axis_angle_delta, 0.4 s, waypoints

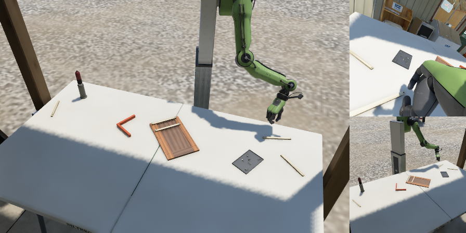R 287 -550 91, 4 -15 -99, -74 -66 7, 8, tips 18 31 107, 18 63 108, 6 44 74, -10 40 66. Base. Camera -171 -1824 1197, -6 76 -65, 100 7 -1

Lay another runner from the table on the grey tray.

position: 0.2 -0.2 -4.3; rotation: 0.21 0.19 0.96 2.6; gripper: 0.7; thumb: 0.0 0.0 0.0; index: 0.0 0.0 0.0; middle: 0.0 0.0 0.0; ring: 0.0 0.0 0.0
